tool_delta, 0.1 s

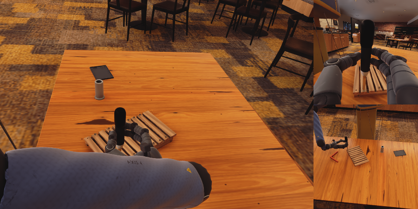R -57 529 567, -55 -1 84, 84 0 55, 23, tips 0 -23 176, 15 22 178, -15 23 178. Base. Camera 708, 6 58 81, 100 -10 0

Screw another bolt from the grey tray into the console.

R500504499500500500485t500522491i500483494m500483493 B500500500
